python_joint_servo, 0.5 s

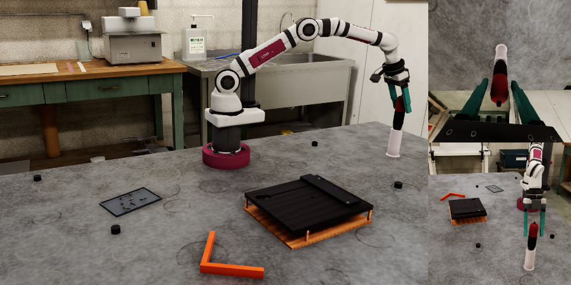R joints -70 52 53 -12 63 -31, 199 590 184, 6 37 -93, -99 15 -1, 52. Camera 1182 -538 537, -87 36 -34, 38 92 0
arm.servo_j([-1.217, 0.903, 0.930, -0.205, 1.092, -0.543])
arm.gripper.move(0.052)

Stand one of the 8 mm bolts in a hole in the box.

arm.servo_j([-1.209, 0.885, 0.712, -0.302, 1.381, -0.625])
arm.gripper.move(0.055)
